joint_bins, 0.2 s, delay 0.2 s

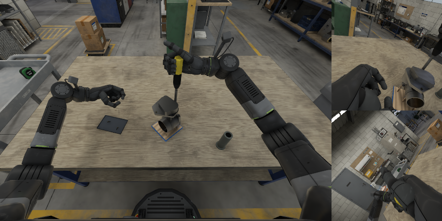R joints 53 28 -40 86 126 -55 27, 475 6 1155, -57 82 1, 82 57 1, 0, tips 66 95 80, 22 48 75, 5 45 76, -11 44 75, -29 47 75. L joints 29 33 -8 85 91 -77 8, 492 198 962, -29 -78 -55, -94 35 0, 7, tips 17 -31 107, 18 -63 108, 7 -44 74, -10 -40 66, -22 -39 59. Torso joints 327. Base. Head 0 50. Camera 79 1 1412, 63 0 -78, 0 -100 0

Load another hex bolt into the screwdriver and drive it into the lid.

127 127 128 127 128 127 126 0 128 128 128 128 128 128 128 128 128 128 128 128 128 128 128 129 128 128 127 128 128 128 19 128 128 128 128 128 128 128 128 128 128 128 128 128 128 128 128 128 128 128 128 128
